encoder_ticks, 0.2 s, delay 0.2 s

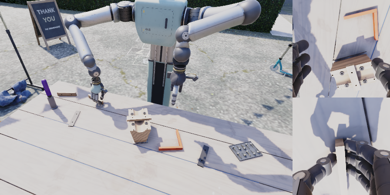R joints 80 56 -119 107 -55 -16 152, 413 -314 27, 0 0 -100, 97 -24 0, 9, tips 0 -15 146, 23 13 146, 0 12 147, -23 13 147. L joints 115 41 -120 114 -71 12 -15, 486 217 266, 0 0 -100, 100 8 0, 100, tips 0 59 145, 23 -58 147, 0 -58 147, -23 -58 147. Torso joints 800. Base. Camera 1225 291 807, -75 -24 -61, -32 95 3
2954,2681,690,3264,1426,1865,3776,9,0,-15,146,23,13,146,0,12,147,-23,13,147,3358,2519,685,3349,1243,2179,1872,100,0,59,145,23,-58,147,0,-58,147,-23,-58,147,800,0,0,2048

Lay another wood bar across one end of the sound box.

2953,2681,690,3263,1426,1865,3775,0,0,7,134,23,3,143,0,1,142,-23,1,142,3358,2519,685,3349,1243,2180,1872,100,0,60,145,23,-59,147,0,-59,147,-23,-59,147,800,0,0,2048
